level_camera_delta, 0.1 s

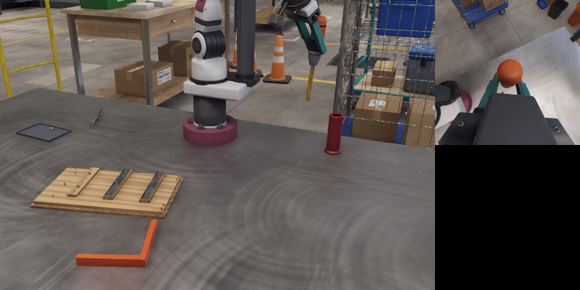R 250 246 1151, 43 83 34, 56 5 -83, 34. Camera 1318, 0 41 91, 100 1 0

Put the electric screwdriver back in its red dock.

R548502520501486493490
